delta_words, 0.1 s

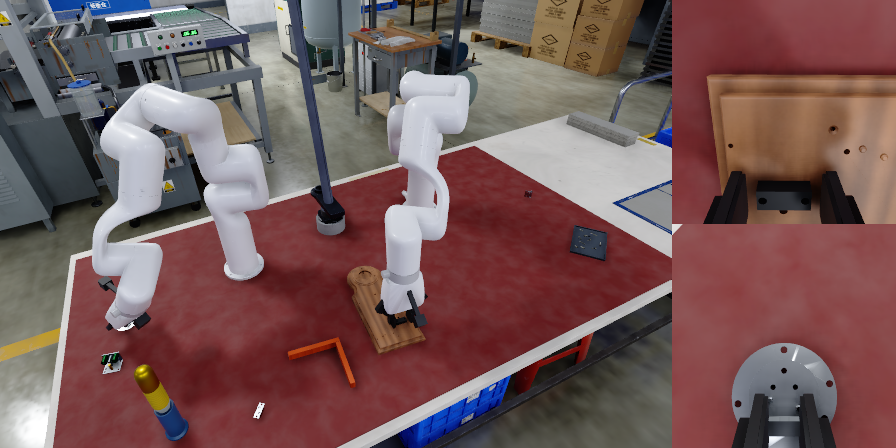R -618 823 717, -53 77 35, 57 1 82, 17. L 121 818 683, 1 100 -1, -95 1 -31, 42. Camera 858, -3 60 80, 100 6 0

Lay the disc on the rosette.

R up 8 close 9 L right 1 up 8 away 1
